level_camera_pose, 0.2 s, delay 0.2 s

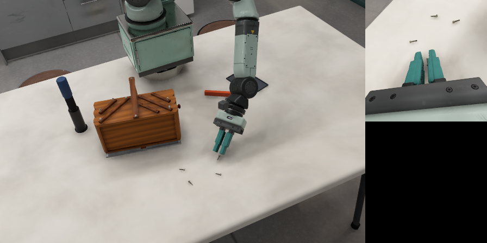R 54 886 749, -41 57 -71, -86 0 51, 13. Camera 920, -5 70 71, 100 8 0
R513721437459557429414500551013

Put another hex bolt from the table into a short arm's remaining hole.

R514725438457557430415500553013
